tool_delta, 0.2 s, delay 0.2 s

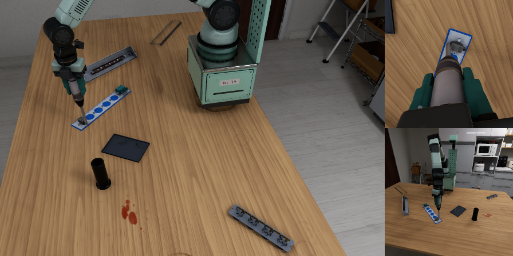R -400 690 897, 0 100 1, -100 0 5, 37. Camera 859, 1 70 72, 100 -2 0

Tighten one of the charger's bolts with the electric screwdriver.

R500500503500500500489
